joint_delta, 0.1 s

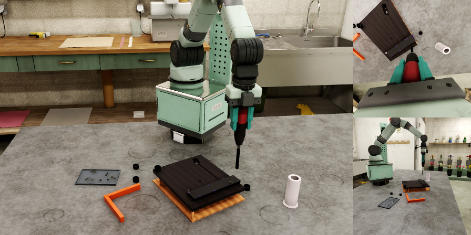R joints -61 35 -8 91 6 54 3, 295 402 277, -1 0 -100, -75 66 0, 34. Camera 1141 840 712, -71 -58 -40, -63 78 0

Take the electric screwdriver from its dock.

R508500488523508481528490
